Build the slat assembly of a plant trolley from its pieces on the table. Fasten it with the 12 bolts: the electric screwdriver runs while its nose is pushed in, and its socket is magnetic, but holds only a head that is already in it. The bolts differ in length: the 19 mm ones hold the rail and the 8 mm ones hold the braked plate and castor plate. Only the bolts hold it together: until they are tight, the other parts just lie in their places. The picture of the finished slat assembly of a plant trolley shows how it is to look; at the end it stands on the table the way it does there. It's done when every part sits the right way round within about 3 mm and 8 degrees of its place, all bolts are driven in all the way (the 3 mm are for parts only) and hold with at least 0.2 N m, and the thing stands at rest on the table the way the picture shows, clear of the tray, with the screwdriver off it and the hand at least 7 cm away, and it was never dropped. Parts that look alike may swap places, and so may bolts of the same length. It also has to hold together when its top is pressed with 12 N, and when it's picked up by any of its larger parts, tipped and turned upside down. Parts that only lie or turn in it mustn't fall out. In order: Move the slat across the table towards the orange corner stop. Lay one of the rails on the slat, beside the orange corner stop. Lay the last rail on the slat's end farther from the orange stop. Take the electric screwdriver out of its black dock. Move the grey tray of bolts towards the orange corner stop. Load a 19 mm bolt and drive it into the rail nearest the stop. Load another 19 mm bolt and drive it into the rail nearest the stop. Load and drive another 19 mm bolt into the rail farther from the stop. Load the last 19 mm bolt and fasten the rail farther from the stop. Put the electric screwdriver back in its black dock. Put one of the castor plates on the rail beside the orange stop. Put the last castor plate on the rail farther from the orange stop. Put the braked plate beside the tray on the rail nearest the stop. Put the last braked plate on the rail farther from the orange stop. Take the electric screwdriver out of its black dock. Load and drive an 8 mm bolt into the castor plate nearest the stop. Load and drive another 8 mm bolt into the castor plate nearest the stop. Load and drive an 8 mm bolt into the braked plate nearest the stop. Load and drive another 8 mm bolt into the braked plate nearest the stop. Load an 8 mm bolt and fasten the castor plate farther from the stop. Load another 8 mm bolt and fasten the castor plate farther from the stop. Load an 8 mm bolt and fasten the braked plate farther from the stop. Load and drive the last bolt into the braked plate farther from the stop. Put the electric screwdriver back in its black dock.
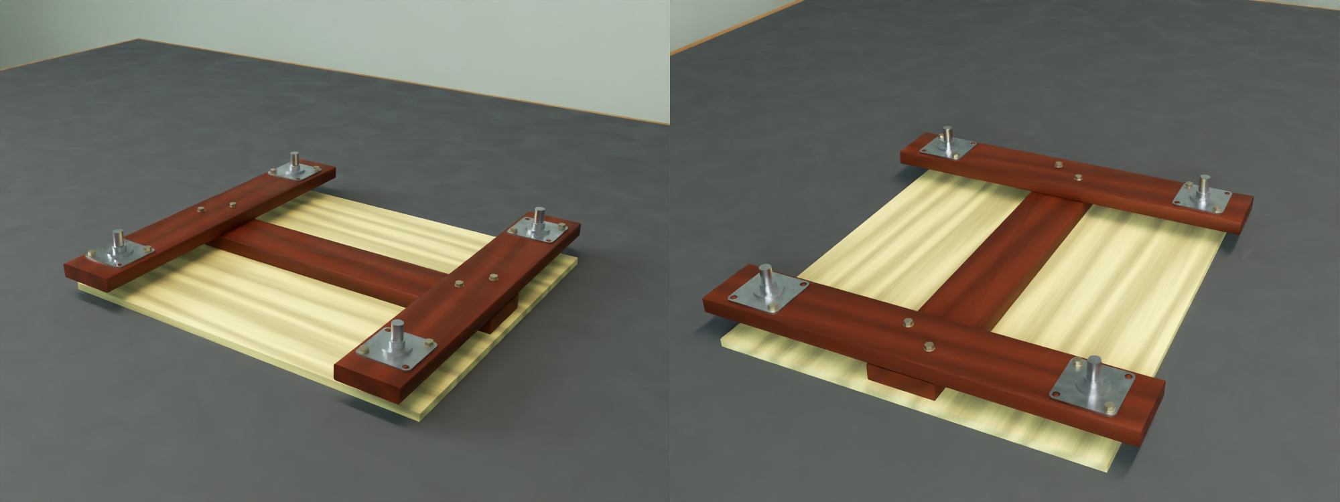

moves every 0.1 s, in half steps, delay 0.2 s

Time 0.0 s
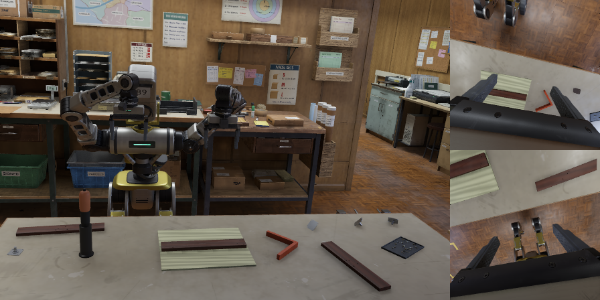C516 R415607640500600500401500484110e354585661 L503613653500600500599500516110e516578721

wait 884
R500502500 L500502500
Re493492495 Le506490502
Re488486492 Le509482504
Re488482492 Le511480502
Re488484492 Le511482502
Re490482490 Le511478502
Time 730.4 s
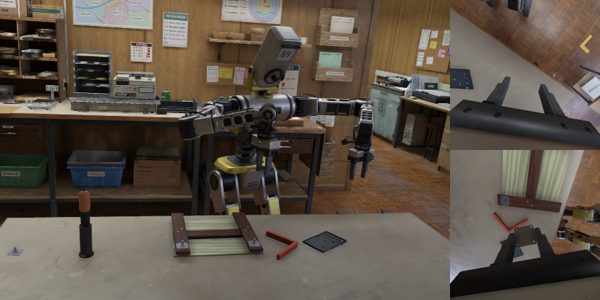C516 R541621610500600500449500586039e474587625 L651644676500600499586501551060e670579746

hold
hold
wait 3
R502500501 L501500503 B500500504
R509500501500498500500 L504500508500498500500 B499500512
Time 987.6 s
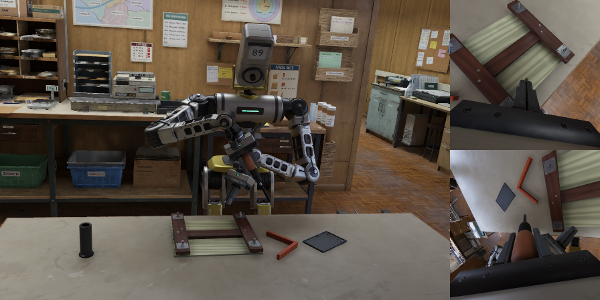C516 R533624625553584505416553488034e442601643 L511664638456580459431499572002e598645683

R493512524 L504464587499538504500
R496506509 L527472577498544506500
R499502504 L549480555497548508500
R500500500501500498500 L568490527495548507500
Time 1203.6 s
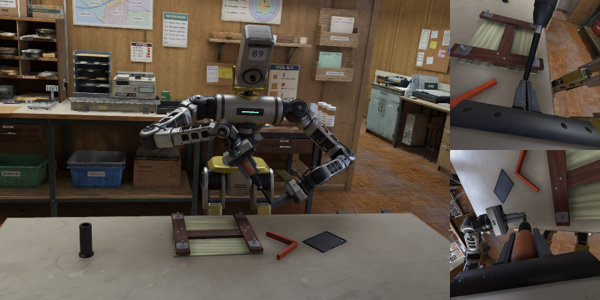C516 R535633635557582506419558488034e436606648 L557665637421560493491500600002e641630701

hold
R502502501
hold
hold
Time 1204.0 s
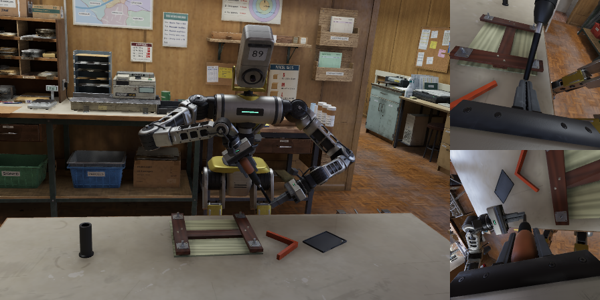C516 R534632635557582506419558489034e435605648 L556664637419558492491500600002e641630702

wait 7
R501500503
R499498502
R496494499
R495490497
R493488493
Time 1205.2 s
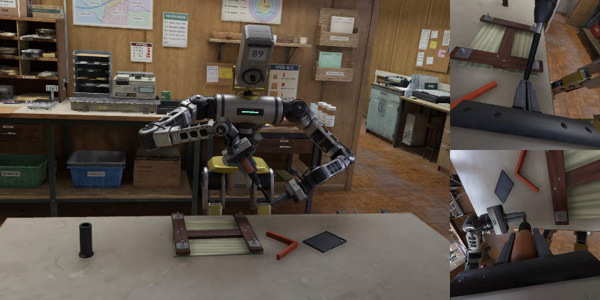C516 R534631635557582506419558489034e435605648 L556664637419558492491500600002e641630702

R491486492
R493488493
R495492494
L500502500
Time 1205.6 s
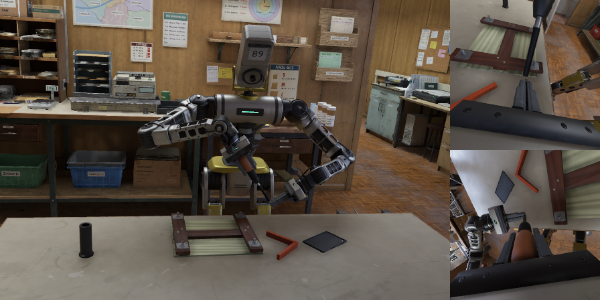C516 R532629634557582507419558489034e434604648 L556663637418557492491500600002e640630701

hold
R500498500
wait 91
R501500503
R504504508
R507508512
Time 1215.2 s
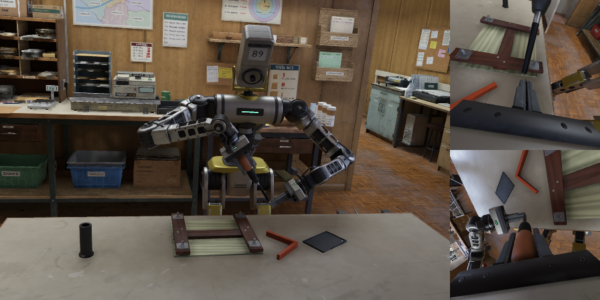C516 R532628633557582507419558489034e434604648 L556663637419557492491500600002e640630701

R509510511
R507510507
R507510505
R506510502
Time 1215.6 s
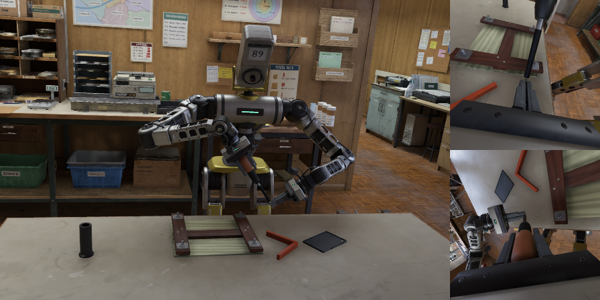C516 R533630635557582507419557489034e434605648 L556663637419557492491500600002e640630701

R509510501
R510510500 L497494501
R509510501
R506510502
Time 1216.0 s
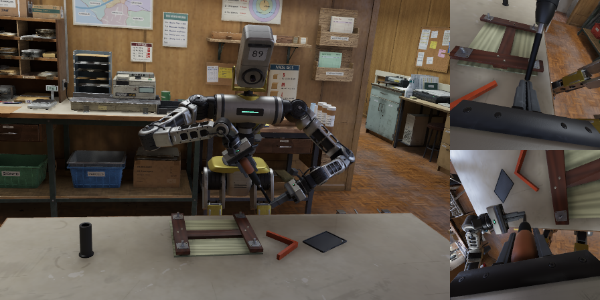C516 R534632635557582506419557489034e435606648 L556664637419558492491500600002e640630702

hold
hold
hold
hold
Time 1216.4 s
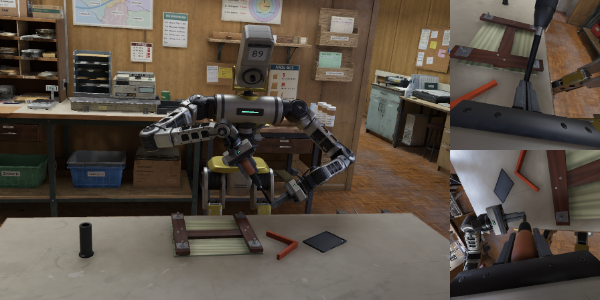C516 R535633635557582506419557488034e436606648 L557664637419559492491500600001e641630702

hold
L493490500
hold
R500500500
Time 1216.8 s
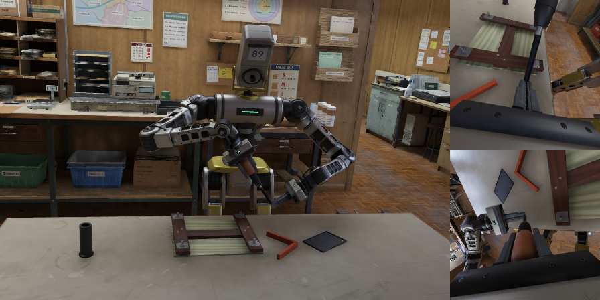C516 R535633635557582506419557488034e436606648 L557664637419559492491500600002e641630702

R494494498
R494494498
hold
R500500500
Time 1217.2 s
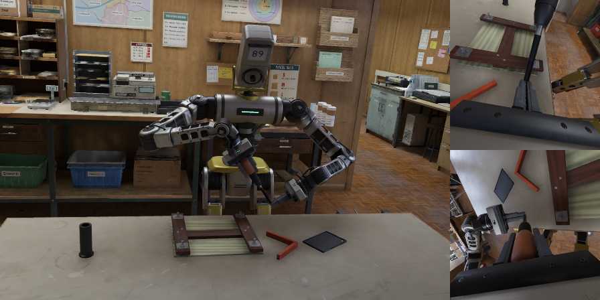C516 R534632635557582507419558489034e435606648 L556664637419558492491500600001e641630702

hold
R500500500
hold
hold
hold
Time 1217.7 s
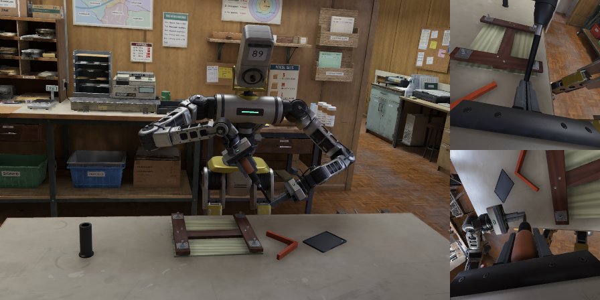C516 R534631635557582507419558489034e435606648 L556664637419558492491500600001e641630702

hold
hold
hold
hold
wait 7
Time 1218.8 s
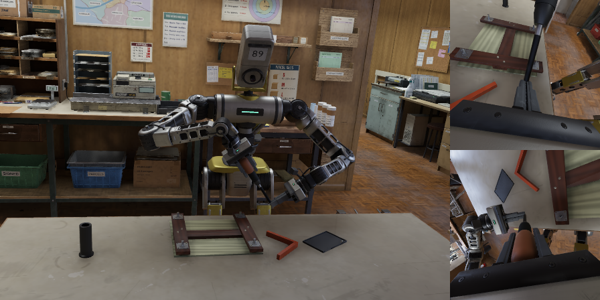C516 R534631635557582507419558489034e435606648 L556664637419558492491500600001e641630702

hold
hold
hold
hold
L497500501501500503514
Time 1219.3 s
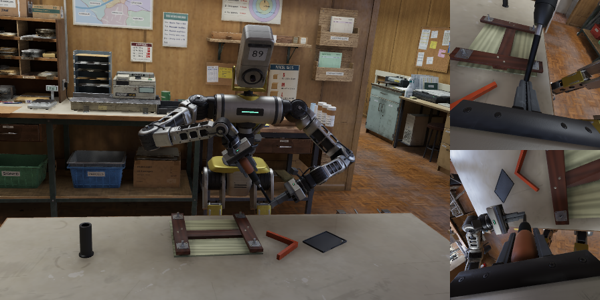C516 R534631635557582507419558489034e435606648 L556664637419558492491500600001e641630702

hold
hold
hold
L504500501
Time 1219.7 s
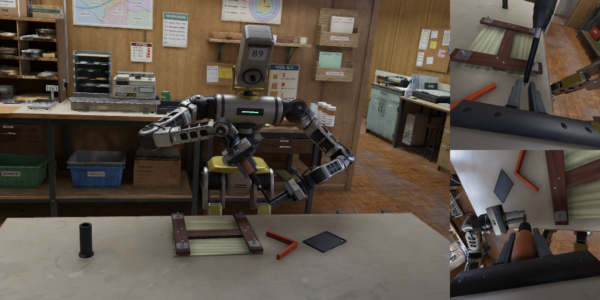C516 R534632635557582507419557489034e435606648 L555663637418557492491500600015e640630702

R500496500 L509496501
R496494499 L518494502499502497500
R485492497499500502500 L532492500497506493500
R466492496498500506500 L549494492493512488503
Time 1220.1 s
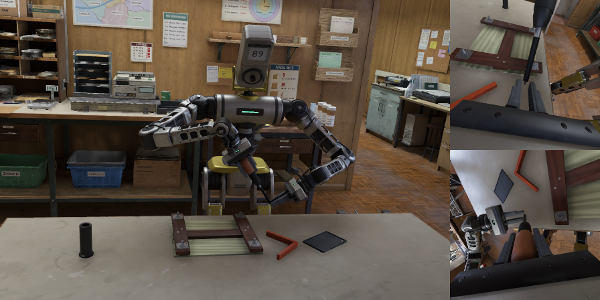C516 R534632635557582507419558489034e435606648 L557663637418557492491500600015e641630702

R443492495499500512500 L567504480490522479500
R421496495499500519500 L581516470486532471492
R404500492499500523500 L590528460483540464500
R393504490498500525500e450466538 L594534455481546460500
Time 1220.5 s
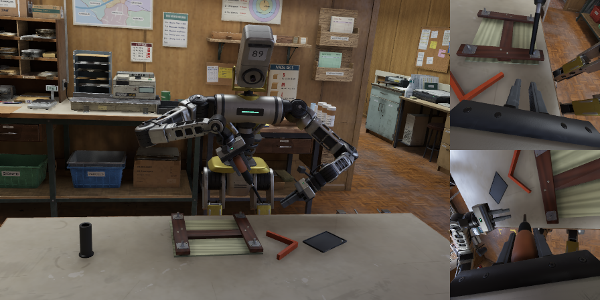C516 R525630634552585506415552488034e431603650 L568663635425566498503506600018e643626700

R389506485496500527500 L595534453479546459500
R388506484497500529500 L598532453479546459500
R386506485498500528500 L600528449479546459500
R385504484498500528500 L599524447480546458496
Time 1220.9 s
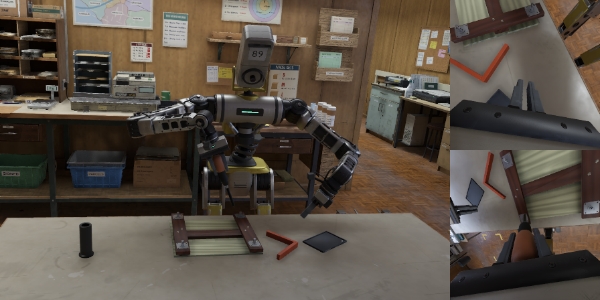C516 R502631632535594504407535487034e420597658 L589670625448585508538515591010e642621690

R385504484498500528500 L600522449480546458500
R389504485496500527500 L599522451479544459490
R400504487498500525500 L589520454480540465500
R416504491497500522500 L570516461484532470500
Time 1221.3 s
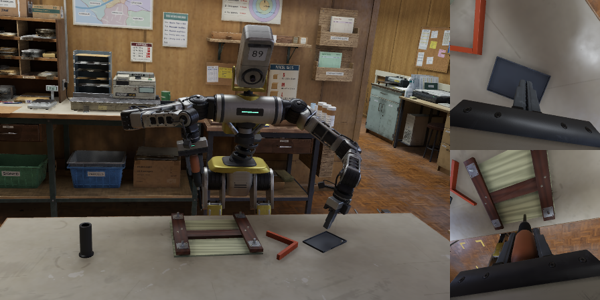C516 R478633629515599503402515487034e413592667 L610675614478597508570510570000e639616680

R442502492499500516500 L546514471489522478500
R466498494499500509500 L526510484492514487500
L512506493
L504502498
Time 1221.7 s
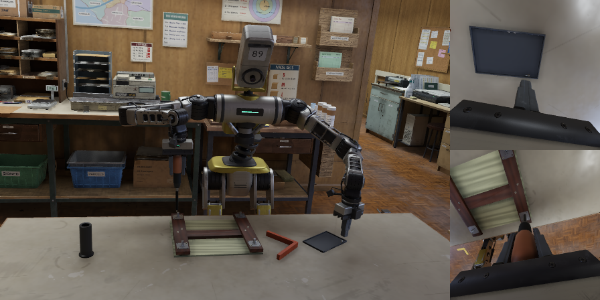C516 R462634627501600501401502487034e409590674 L623678607498600501585501553000e638614677

R500498500 L500500500500500500500
hold
hold
hold
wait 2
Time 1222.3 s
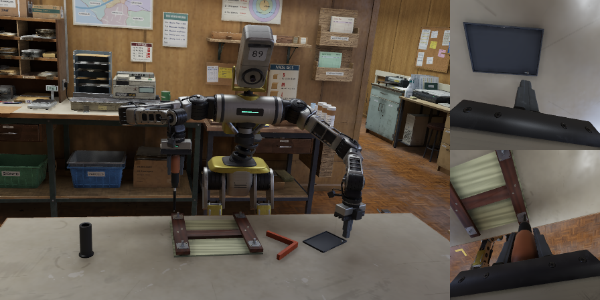C516 R461633626501600501401501487034e408590674 L624679607500600500586500552000e638614677

hold
hold
hold
hold
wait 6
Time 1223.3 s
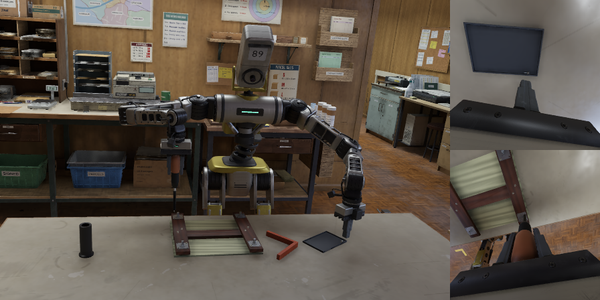C516 R461633626501600501401501487034e408590675 L624679607500600500586500552000e638614677

hold
hold
hold
hold
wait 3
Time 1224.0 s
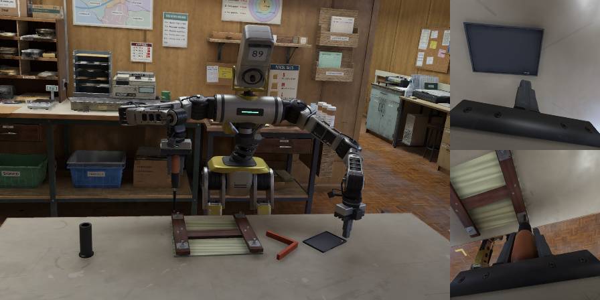C516 R461633626501600501401501487034e408590674 L624679607500600500586500552000e638614677

hold
hold
hold
hold
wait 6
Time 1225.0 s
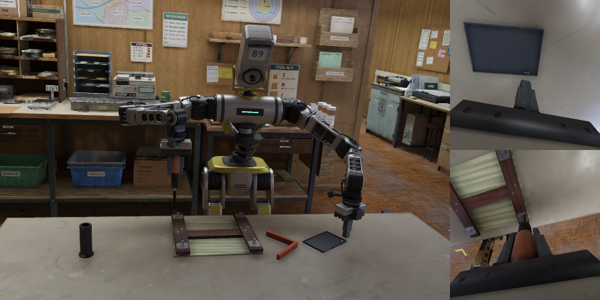C516 R461633626501600501401501487034e408590674 L624679607500600500586500552000e638614677

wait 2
L500502500
L498510499
L498518499
L500522500
L501524498500498500500
L500520500
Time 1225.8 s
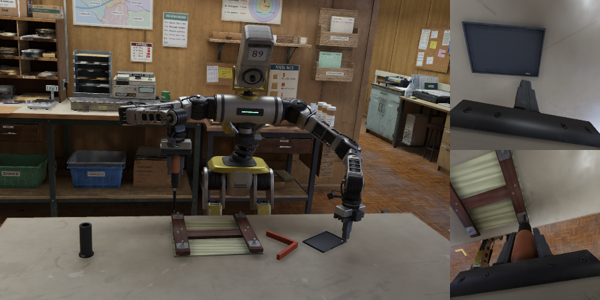C516 R461633626501600501401501487034e408590675 L624681606500600500586501552000e637614677

L497514501
L499510502
L500506500
hold
